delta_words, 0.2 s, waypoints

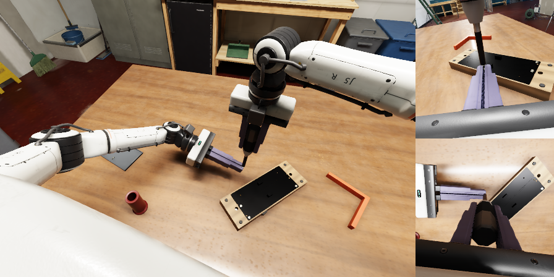R 115 402 312, 0 100 0, 91 0 -41, 30. L 105 527 318, 90 24 -37, -38 0 -92, 2. Base. Head 23 50. Camera 598, 0 77 64, 100 0 0

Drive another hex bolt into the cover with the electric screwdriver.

R down 1 cw 14 close 10 L up 1 tipaway 0 close 2 E500500
